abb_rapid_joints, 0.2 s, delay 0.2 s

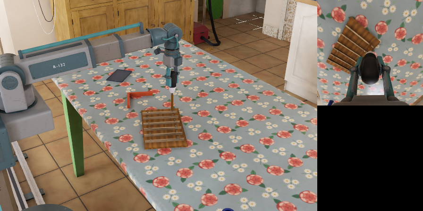R joints 10 96 102 102 0 -96 65, 700 -118 174, 0 0 -100, 97 26 0, 36. Torso joints 605. Base. Camera -124 -1386 914, 44 75 -50, 86 -52 -2
MoveAbsJ [10.5,95.7,101.9,101.9,0.3,-95.9,64.6], vmax, fine, tool0;
g_MoveTo 35.9;
Set_torso [605.0];
Set_base [0.0,0.0,0.0];

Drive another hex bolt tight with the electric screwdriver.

MoveAbsJ [10.5,95.8,101.9,101.9,0.2,-96.2,108.3], vmax, fine, tool0;
g_MoveTo 20.3;
